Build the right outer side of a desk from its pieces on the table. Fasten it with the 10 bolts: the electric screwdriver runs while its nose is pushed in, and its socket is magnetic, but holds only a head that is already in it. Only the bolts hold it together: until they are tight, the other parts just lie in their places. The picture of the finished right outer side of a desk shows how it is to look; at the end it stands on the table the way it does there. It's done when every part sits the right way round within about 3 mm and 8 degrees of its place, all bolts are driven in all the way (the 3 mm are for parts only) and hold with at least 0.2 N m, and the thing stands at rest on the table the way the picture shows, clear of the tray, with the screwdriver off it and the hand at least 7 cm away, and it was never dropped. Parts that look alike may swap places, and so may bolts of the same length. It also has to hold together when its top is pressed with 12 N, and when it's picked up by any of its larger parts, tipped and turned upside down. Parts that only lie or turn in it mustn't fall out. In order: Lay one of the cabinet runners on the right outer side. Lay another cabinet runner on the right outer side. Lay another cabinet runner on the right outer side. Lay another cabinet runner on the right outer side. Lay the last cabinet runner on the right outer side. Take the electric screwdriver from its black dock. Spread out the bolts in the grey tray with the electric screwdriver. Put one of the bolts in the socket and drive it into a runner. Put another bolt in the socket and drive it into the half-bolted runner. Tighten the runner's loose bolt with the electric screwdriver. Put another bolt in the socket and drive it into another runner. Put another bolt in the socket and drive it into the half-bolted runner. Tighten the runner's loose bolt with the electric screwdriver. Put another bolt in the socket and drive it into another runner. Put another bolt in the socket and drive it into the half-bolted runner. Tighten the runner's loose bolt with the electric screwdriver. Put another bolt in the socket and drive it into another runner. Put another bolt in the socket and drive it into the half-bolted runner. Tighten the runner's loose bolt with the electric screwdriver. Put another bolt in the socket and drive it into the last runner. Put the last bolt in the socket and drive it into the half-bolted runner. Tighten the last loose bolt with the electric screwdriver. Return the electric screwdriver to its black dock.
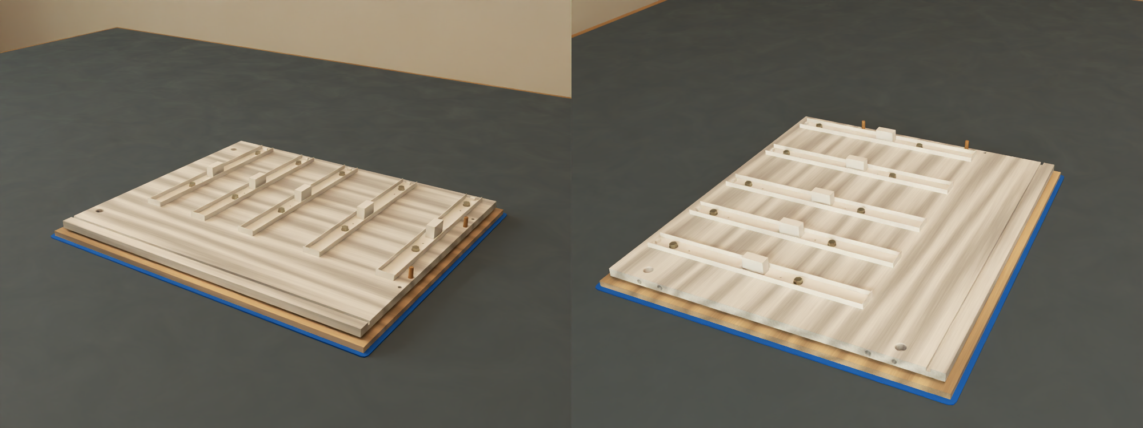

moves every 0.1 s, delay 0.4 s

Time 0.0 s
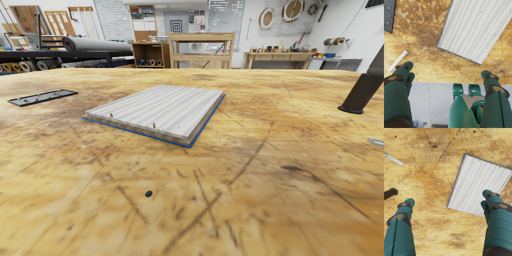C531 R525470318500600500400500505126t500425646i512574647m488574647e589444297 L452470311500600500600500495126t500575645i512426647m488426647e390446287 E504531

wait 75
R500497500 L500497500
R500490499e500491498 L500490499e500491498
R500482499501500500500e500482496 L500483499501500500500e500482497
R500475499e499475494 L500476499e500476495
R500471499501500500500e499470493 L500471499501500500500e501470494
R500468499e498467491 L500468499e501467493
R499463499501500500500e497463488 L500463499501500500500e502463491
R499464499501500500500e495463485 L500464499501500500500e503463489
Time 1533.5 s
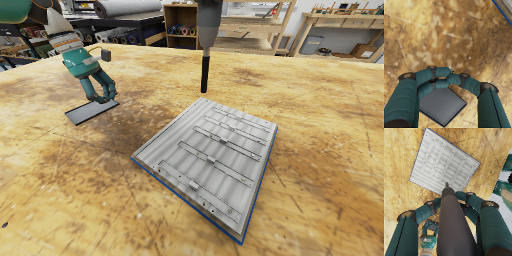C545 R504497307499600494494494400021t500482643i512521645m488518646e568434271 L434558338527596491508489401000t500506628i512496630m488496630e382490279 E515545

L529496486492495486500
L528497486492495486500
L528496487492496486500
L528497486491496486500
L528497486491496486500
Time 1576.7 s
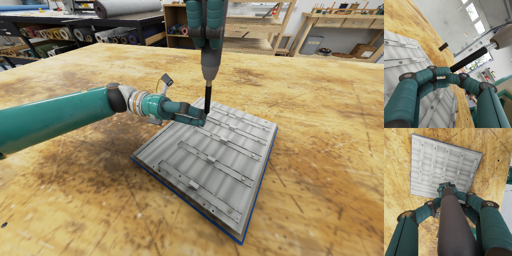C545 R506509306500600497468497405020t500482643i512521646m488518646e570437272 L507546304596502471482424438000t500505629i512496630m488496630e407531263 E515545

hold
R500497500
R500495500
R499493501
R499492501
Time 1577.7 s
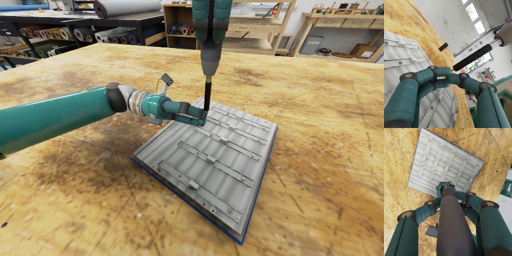C545 R505507306501600496488496401020t500482643i512521646m488518646e569437272 L507546304596502471482424438000t500504629i512497630m488496630e407531263 E515545

hold
hold
hold
hold
hold
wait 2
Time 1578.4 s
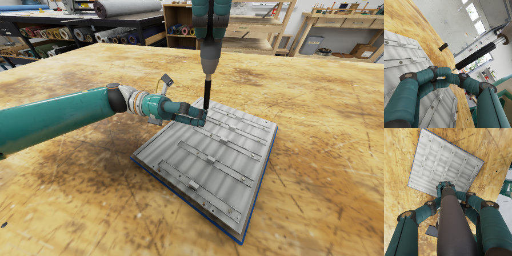C545 R505507306501600496488496401020t500482643i512521646m488518646e569437272 L507546304596502471482424438000t500504629i512497629m488496630e407531263 E515545

Rm500486495
hold
hold
hold
hold
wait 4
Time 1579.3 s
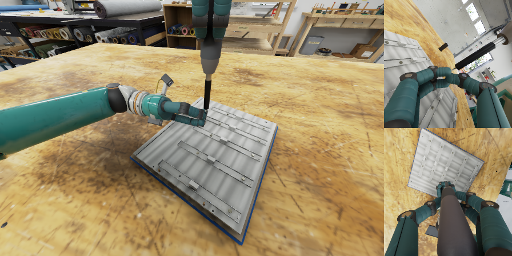C545 R505507306501600496488496401021t500482643i512521646m488518646e569437272 L507546304596502471482424438000t500504629i512497629m488496630e407531263 E515545

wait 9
R500498500 L499500500
R500496500 L497500501
R499495498500499500500 L493499502500500502500
R497497493500496500500 L488498503501500504500
R493503484499491500500 L482497505503500508500
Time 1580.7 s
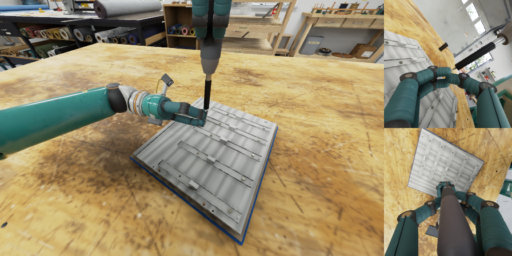C545 R505507306501600496488496401021t500482643i512521646m488518646e569437272 L507546304596502471482424438000t500504629i512497629m488496630e407531263 E515545

R487512474499484500500 L475495507505500515500
R482520465499479501500 L469494509507500520500
R479524461499477501500 L465494510507500523500
R480525462499477501500e487509505 L464495510507500524500
R482525468499481501500 L466494509508500524500
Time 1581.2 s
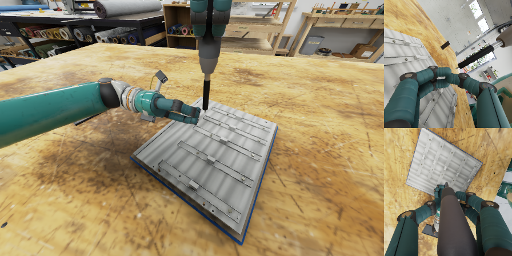C545 R504506303501600496494496400021t500482643i512521646m488518646e569436272 L502546306595509471487424437000t500504629i512497629m488496630e402528264 E515545

R487522476499487500500 L468493509508501524500
R493519487499493500500 L468493508507501524500
R497516495 L467493509507500524500
R499513499 L465493509508500525500
R499509500 L464493509508500525500
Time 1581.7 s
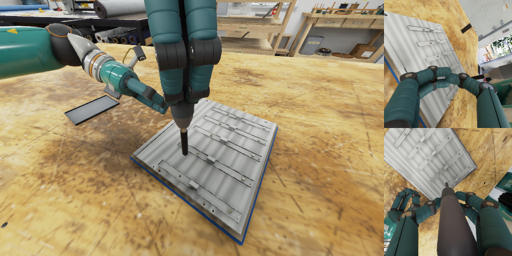C545 R494519284502600495533495406020t500482643i512521646m488518646e564441274 L484544311583550475518434427000t500504629i512498629m488496630e385508271 E515545

R499505500 L465494508508500524500
R500502500 L466495507507500524500
L467495509507501525500
L469495511507501524500
L471495510507500522500
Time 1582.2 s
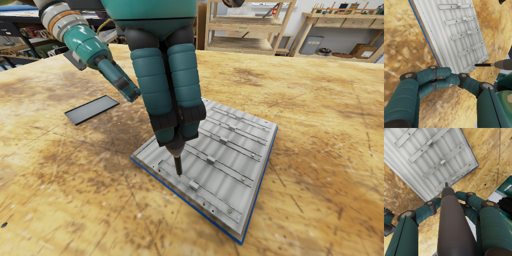C545 R492527280502600494538494408020t500482643i512521646m488518646e562446276 L465541315552584484542459419000t500504629i512498629m488496630e378488276 E515545

L476495507506500518500
L485497504504500512500
L493499502502500506500
L498500501
hold
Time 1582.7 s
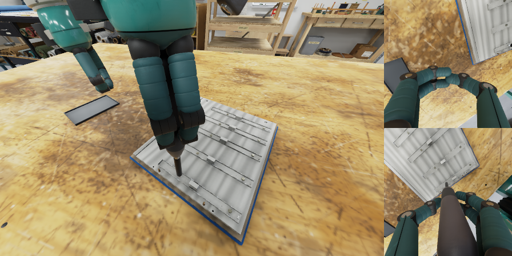C545 R492528280502600494538494408020t500482643i512521646m488518646e561447276 L447539321512599497553491416000t500504629i512498629m488496630e378477280 E515545

hold
Ri500476490
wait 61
R500500500
R500501500
R499501500
R499501500
hold
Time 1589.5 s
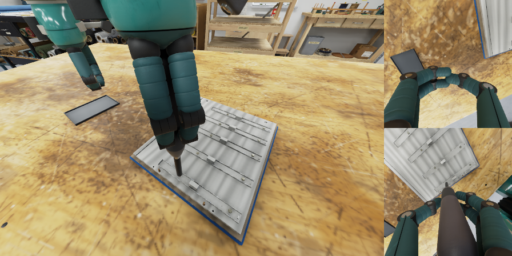C545 R492528280502600494538494408020t500482643i512521646m488518646e562447276 L442538322500600500554500416000t500504629i512498629m488496630e379476282 E515545

R501500500
hold
hold
R500500500
hold
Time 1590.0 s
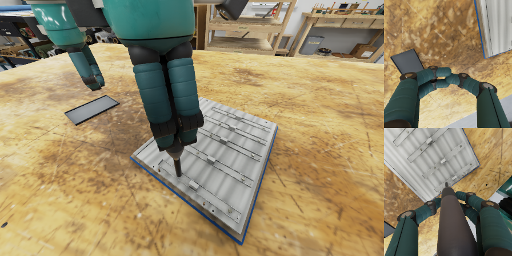C545 R492529280502600494538494408020t500482643i512521646m488518646e561447276 L442538322500600500554500416000t500504629i512498629m488496630e379476282 E515545

hold
R499499500
hold
hold
R500500501
hold
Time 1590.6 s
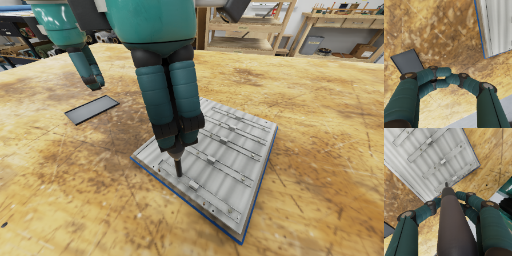C545 R492529280502600494538494408020t500482643i512521646m488518646e561447276 L442538322500600500554500416000t500504629i512498629m488496630e379476282 E515545

hold
R500499499
hold
hold
hold
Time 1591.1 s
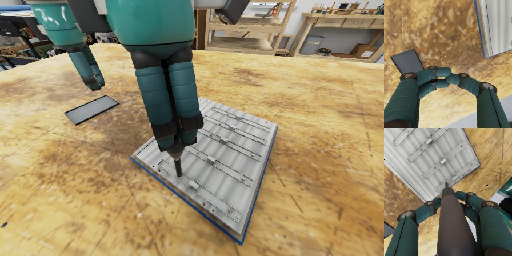C545 R492530281502600494538494408020t500482643i512521646m488518646e561448276 L442538322500600500554500416000t500504629i512498629m488496630e379476282 E515545

hold
hold
hold
Rm500486494
hold
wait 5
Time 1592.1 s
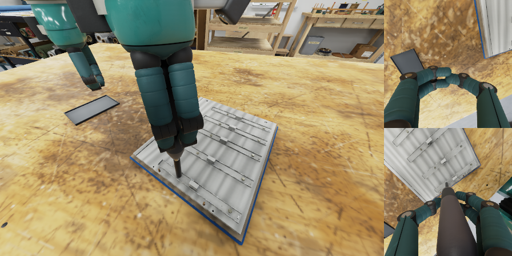C545 R492530280502600494538494408020t500482643i512521646m488518645e561448276 L442538322500600500554500416000t500504629i512498629m488496630e379476282 E515545

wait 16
Rm500486495
hold
hold
R501499501
hold
R501500501
R501500500
R501501499
R500501499
hold
R499500500
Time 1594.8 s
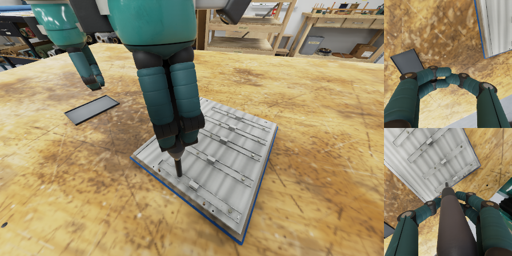C545 R492530281502600494538494408020t500482643i512521646m488518646e561448276 L442538322500600500554500416000t500504629i512498629m488496630e379476282 E515545

hold
hold
hold
hold
hold
hold
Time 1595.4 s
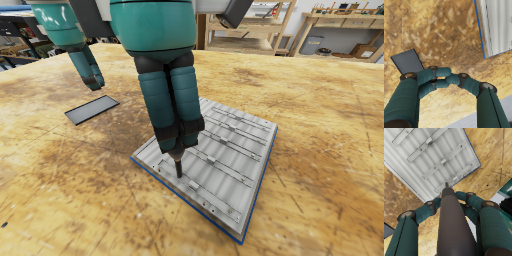C545 R492530281502600494538494408020t500482643i512521645m488518646e561448276 L442538322500600500554500416000t500504629i512498629m488496630e379476282 E515545

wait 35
R500501500
R500503500
R501504499
R501505499
R501505500
Rt500522490
hold
R500503500
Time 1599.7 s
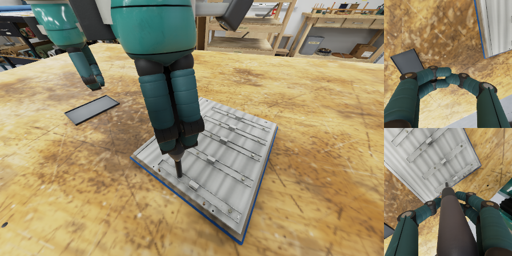C545 R492531280502600495538494408020t500482643i512521645m488518646e561448276 L442538322500600500554500416000t500504629i512498629m488496630e379476282 E515545

hold
hold
R500503500
hold
hold
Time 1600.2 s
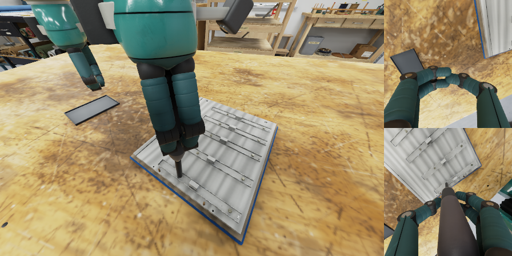C545 R492531281502600494538494408020t500482643i512521645m488518646e561449276 L442538322500600500554500416000t500504629i512498629m488496630e379476282 E515545

hold
hold
hold
hold
R500503499
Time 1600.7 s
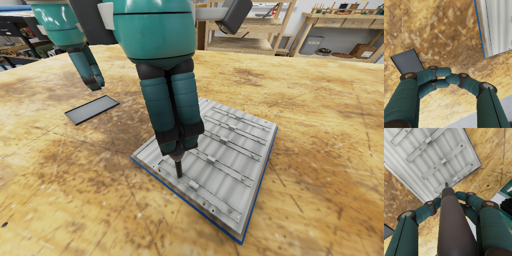C545 R492532281502600494538494408020t500482643i512521645m488518646e561449276 L442538322500600500554500416000t500504629i512498629m488496630e379476282 E515545

hold
R500503500
R500504500
hold
hold
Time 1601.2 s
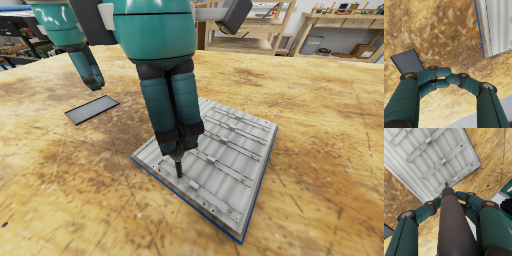C545 R492532280502600494538494408020t500482643i512521645m488518646e561449276 L442538322500600500554500416000t500504629i512498629m488496630e379476282 E515545

R501503499
hold
hold
R500503500
R500503500500500500500
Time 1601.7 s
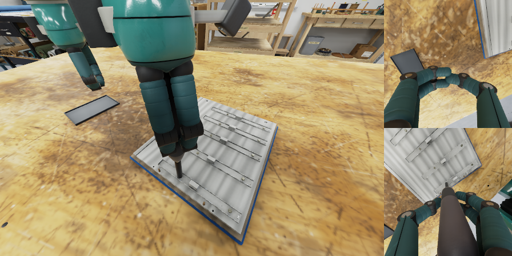C545 R492532280502600495538494408020t500482643i512521645m488518646e561449276 L442538322500600500554500416000t500504629i512498629m488496630e379476282 E515545

hold
hold
hold
hold
R500503501
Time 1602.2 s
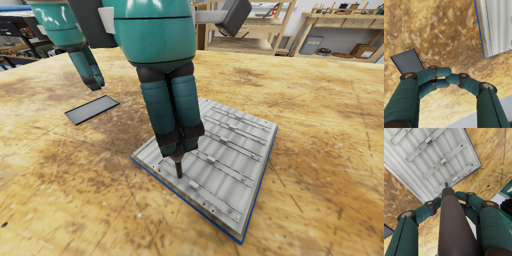C545 R492532280502600495539494408021t500482643i512521645m488518646e561449276 L442538322500600500554500416000t500504629i512498629m488496630e379476282 E515545

hold
R500504500
hold
R501504499
hold
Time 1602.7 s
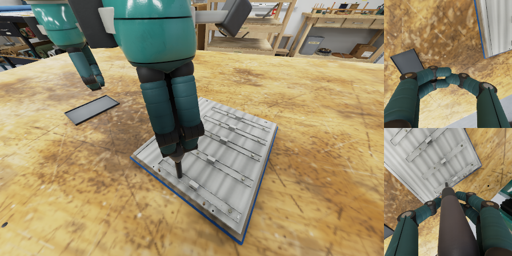C545 R492532281502600495538494408021t500482643i512521645m488518646e561449276 L442538322500600500554500416000t500504629i512498629m488496630e379476282 E515545

hold
hold
hold
hold
hold
